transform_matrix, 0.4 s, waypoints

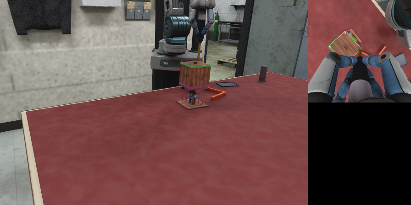R 383 147 1097, -1 0 -100, -58 82 1, 25, tips 0 -20 156, 22 0 157, 0 24 157, -22 0 156. Base. Camera 1516 47 1169, -93 -9 -36, -10 99 2
matrix: -0.817 -0.577 -0.010 0.383 -0.577 0.817 0.000 0.147 0.008 0.006 -1.000 1.097; gripper: 0.025; thumb: 0.000 -0.020 0.156; index: 0.022 0.000 0.157; middle: 0.000 0.024 0.157; ring: -0.022 0.000 0.156
base: 0.000 0.000 0.000

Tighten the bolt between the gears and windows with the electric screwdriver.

matrix: -0.817 -0.577 -0.009 0.383 -0.577 0.817 0.003 0.147 0.006 0.008 -1.000 1.094; gripper: 0.011; thumb: 0.000 0.004 0.142; index: -0.015 0.000 0.131; middle: 0.000 -0.016 0.130; ring: 0.015 0.000 0.132
